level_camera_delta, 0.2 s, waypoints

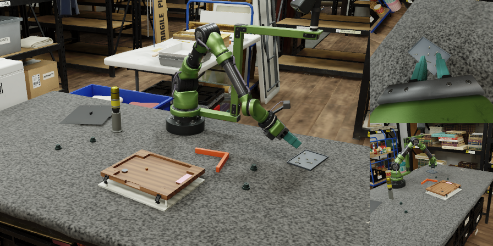R 402 644 1464, 78 63 8, 11 -1 -99, 26. Camera 731, 0 36 93, 100 -1 0

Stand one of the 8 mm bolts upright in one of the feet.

R534518520501525482500
